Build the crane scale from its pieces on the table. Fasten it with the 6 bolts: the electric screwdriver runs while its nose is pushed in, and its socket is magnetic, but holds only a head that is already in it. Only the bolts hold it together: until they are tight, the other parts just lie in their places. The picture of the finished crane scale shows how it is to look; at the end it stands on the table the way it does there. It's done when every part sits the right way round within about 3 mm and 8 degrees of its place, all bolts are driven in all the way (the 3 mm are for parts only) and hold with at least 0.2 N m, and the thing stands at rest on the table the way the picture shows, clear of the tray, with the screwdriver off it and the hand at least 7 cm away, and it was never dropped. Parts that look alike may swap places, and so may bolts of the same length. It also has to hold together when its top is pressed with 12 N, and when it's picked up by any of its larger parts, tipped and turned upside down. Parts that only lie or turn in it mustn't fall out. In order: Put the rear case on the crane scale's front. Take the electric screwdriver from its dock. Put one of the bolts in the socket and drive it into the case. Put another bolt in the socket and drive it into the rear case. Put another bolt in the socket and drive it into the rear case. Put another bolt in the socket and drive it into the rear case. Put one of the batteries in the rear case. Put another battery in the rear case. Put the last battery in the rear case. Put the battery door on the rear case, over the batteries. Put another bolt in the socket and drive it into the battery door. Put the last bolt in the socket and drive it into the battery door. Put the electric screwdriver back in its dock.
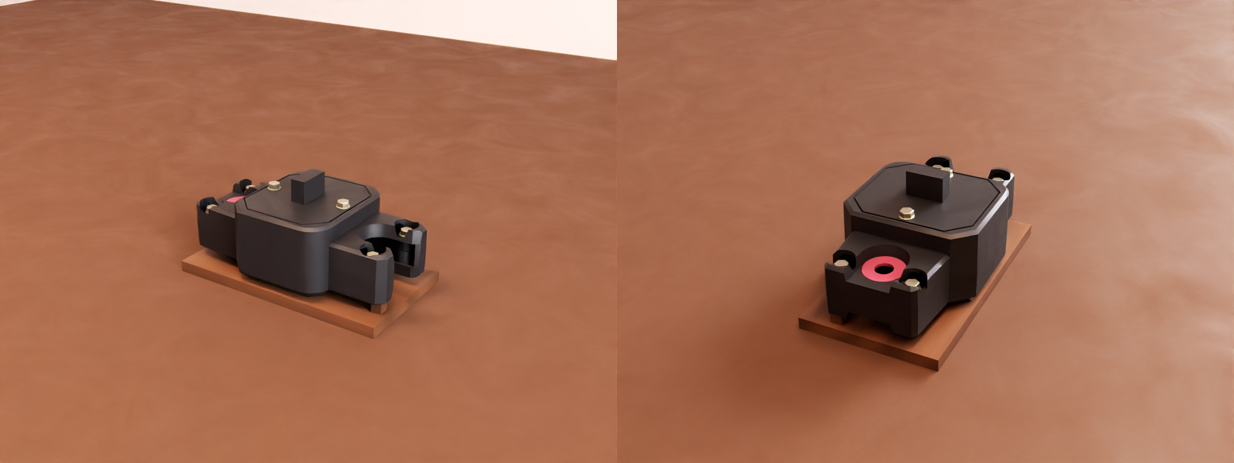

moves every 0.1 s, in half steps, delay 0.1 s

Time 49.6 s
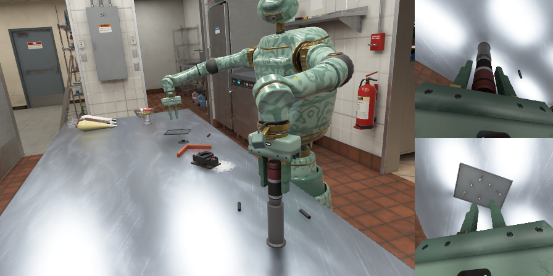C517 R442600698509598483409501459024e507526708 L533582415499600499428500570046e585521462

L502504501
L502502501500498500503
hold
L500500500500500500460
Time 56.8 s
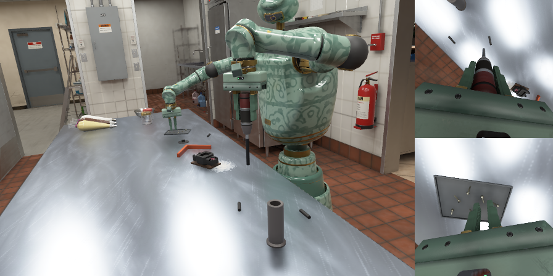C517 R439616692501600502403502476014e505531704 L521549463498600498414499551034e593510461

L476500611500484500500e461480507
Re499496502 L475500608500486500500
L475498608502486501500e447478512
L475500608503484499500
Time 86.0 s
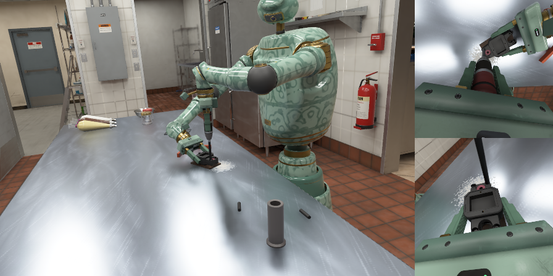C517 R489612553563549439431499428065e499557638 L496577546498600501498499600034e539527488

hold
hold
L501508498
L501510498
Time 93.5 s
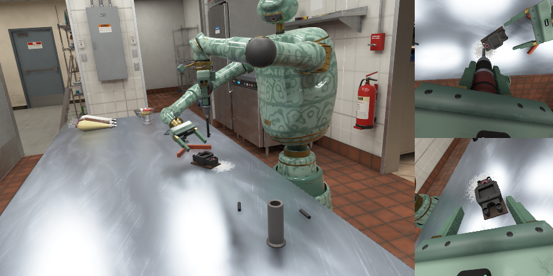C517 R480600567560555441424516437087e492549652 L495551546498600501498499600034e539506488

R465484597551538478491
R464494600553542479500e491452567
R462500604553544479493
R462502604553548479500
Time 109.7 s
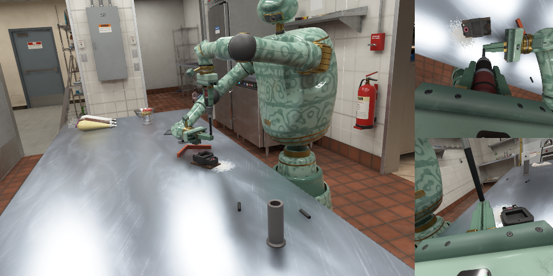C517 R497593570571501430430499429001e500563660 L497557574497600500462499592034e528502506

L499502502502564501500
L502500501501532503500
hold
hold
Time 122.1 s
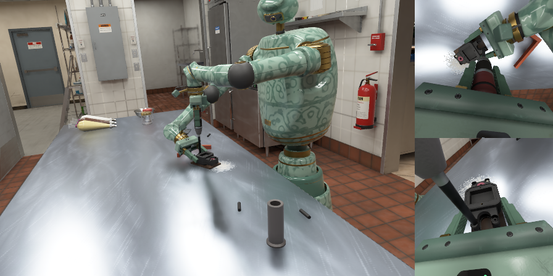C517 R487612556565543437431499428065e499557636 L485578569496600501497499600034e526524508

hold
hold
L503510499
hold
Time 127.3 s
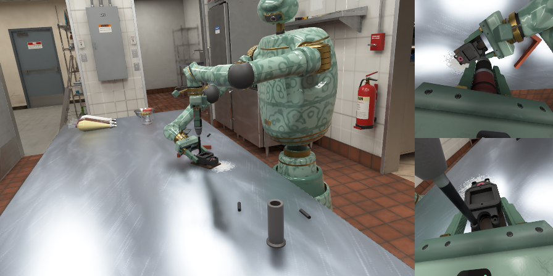C517 R487612556565543437431499428065e499557636 L485578569496600501497499600034e526524508

L503492499
L502482501
L502464501
R500500500 L502440501
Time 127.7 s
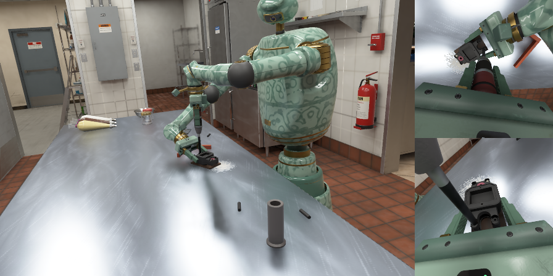C517 R487612556565543437431499428065e499557636 L485577569496600501497499600034e526523508

L500422500
R500500500500500500519 L500418500
L500420500
R499496502 L502432501
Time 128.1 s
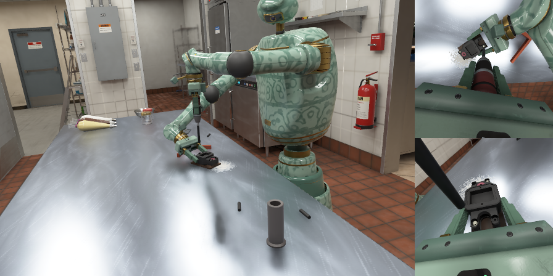C517 R487612556565543437431499428074e499557635 L485562569496600501497499600034e526514508

R496490504 L502452501
R489480513 L502472501
R479468523503502499500
R472456538508504497500
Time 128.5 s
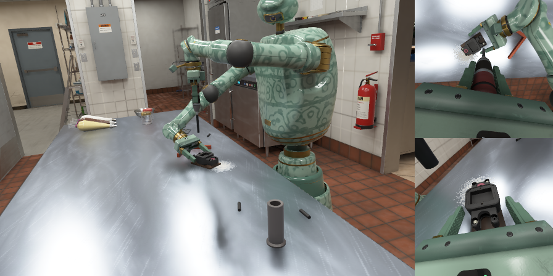C517 R486610557565543437431499428084e498556637 L485552569497600501497499600034e526506509

R470448552517508493500
R474452565529516486503
R479458579544526479500 L502496501
R480468589555534476489
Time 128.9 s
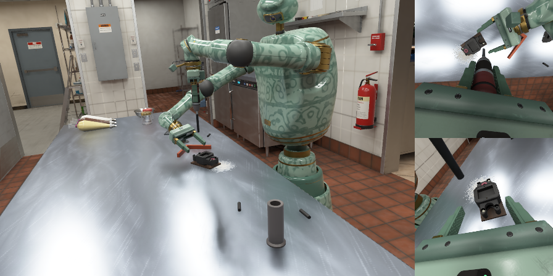C517 R479601567563547439426512433087e493550651 L485552569497600501497499600034e526506509

R480478598561540472500
R480488604563544471486
R481496606565550472500
R480502608564554474492e505448572
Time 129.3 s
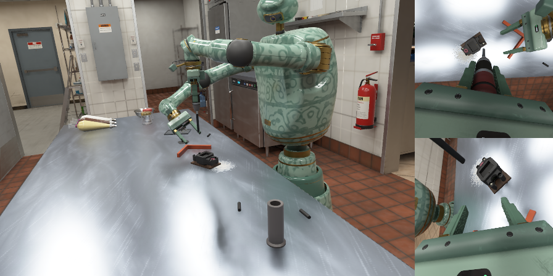C517 R474597586557561444418548468068e490540670 L485552569497600501497499600034e526506509

R480506608561556477500
R480506608560558478492
R479504610559562480500
R480504608555566483492
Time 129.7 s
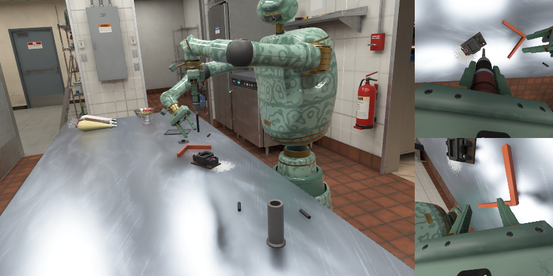C517 R469599609548575453427563527052e492530685 L485552569497600501497499600034e526506509

R477504609554568486500
R478504607551568487491
R477504609547572490500
R478504612546576494492
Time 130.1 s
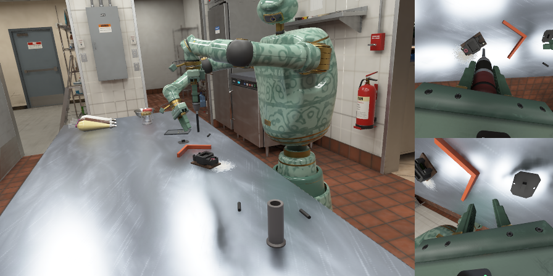C517 R464601632536586464460550577035e497523696 L485552569497600501497499600034e526506509

R479504610545576495500e530474542
R479502610541578498492
R477502609538578501500
R477506609534578504496
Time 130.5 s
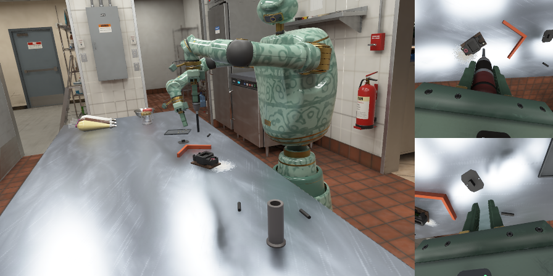C517 R459602657522594475512522597019e504519706 L485552569497600501497499600034e526506509

R479514606532578507500
R480522599529574510500
R481532591524568510500
R483540579520558510500
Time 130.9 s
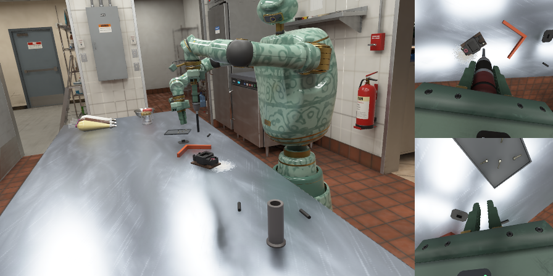C517 R455605682507599490566503575015e512519714 L485552569497600501497499600034e526506509

R488544556513542509500
R493540537508526506503
R498530517
R500518504502504501496
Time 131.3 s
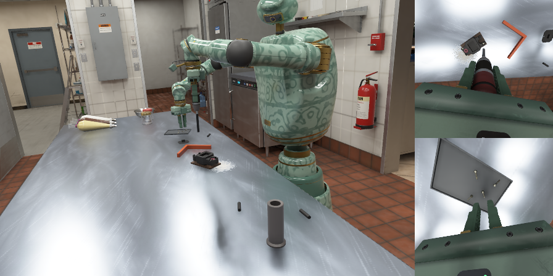C517 R454613693501600497584501555018e513522714 L485552569497600501497499600034e526506509

R500508500
hold
R500498500
hold
hold
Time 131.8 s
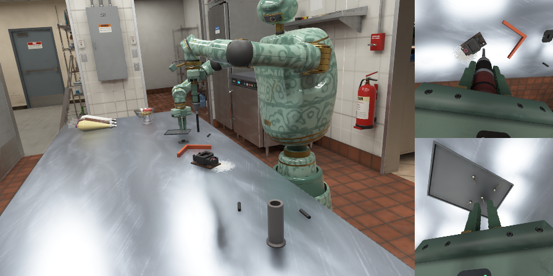C517 R454615693500600498585501553014e512523713 L485552569497600501497499600034e526506509

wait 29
R502500501499500502497
R503506499e497496496
R503512499500500500497
R504514497
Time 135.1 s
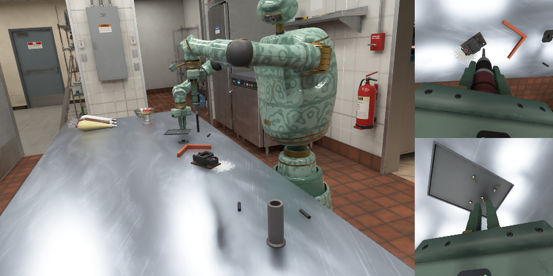C517 R454616693500600498584501554011e512522713 L485552569497600501497499600034e526506509

R504516497
R501512498
R500508500
R502504501
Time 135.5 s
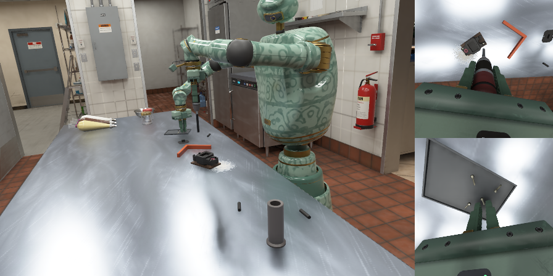C517 R454619693500600498585501553010e511523712 L485552569497600501497499600034e526506509

hold
R502500501500500500490
hold
hold
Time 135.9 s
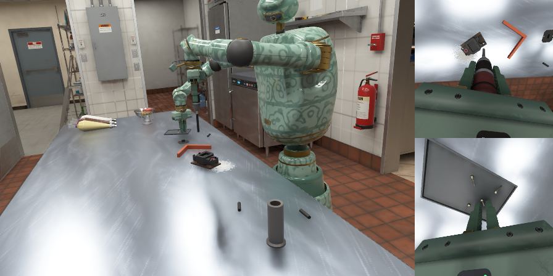C517 R454619693500600498585501553002e511523712 L485552569497600501497499600034e526506509

hold
hold
hold
hold
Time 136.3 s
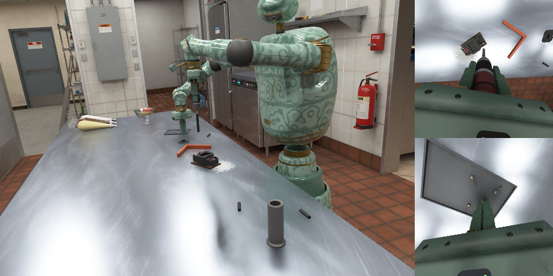C517 R454619693500600498585501553001e511523712 L485552569497600501497499600034e526506509

hold
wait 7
R501498498
R501490498
R502478496500498500500
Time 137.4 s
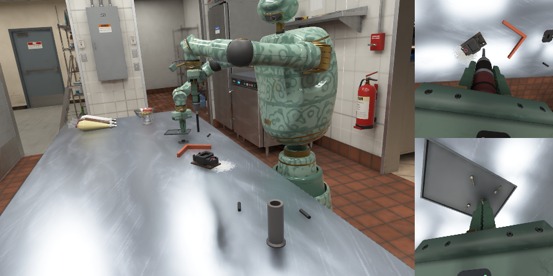C517 R454619693500600498585501553002e510523712 L485552569497600501497499600034e526506509

R504462491496490498500
R510452476492480494500
R516444454485462490500
R521442435478446487500
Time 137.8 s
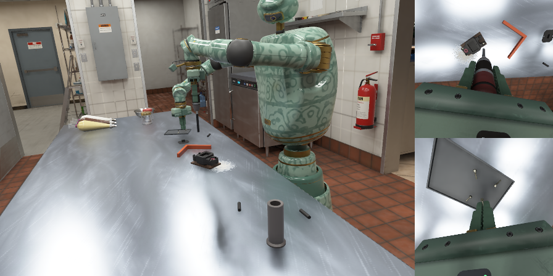C517 R455613691502600495580501559002e512521714 L485552569497600501497499600034e526506509

R527450419470434485500
R529462410465426485500
R531476406461422489500
R532486404455422491500
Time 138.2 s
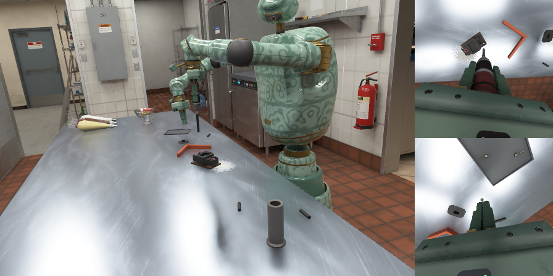C517 R459603674517597480547510588002e510519712 L485552569497600501497499600034e526506509

R532492404451426496500
R532494404446428500500 L502498501500498500500
R532496404443430503500e470520465 L504498502500488500500
R532496404441432506500 L508498502500476500500
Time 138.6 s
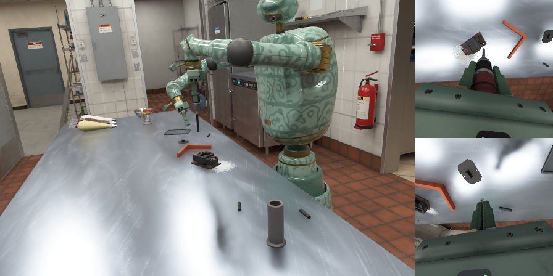C517 R465601650538584461491545589002e503523704 L485552569497600501496499600034e526506509

R532492404437436511500 L513500504500458500500
R534490405434440512500 L519498507500442500500
R534492405432444515500 L527500509500426500500
R531492406430448519500 L527500509501418498500
